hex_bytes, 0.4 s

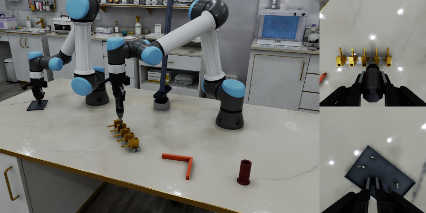R -739 639 1565, -6 99 -8, -74 1 67, 9. L -188 492 1199, 1 100 0, -44 0 90, 34. Camera 674, 0 39 92, 100 -1 0

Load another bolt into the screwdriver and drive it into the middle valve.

8077FE851800800800E3080180083D800800800FFF
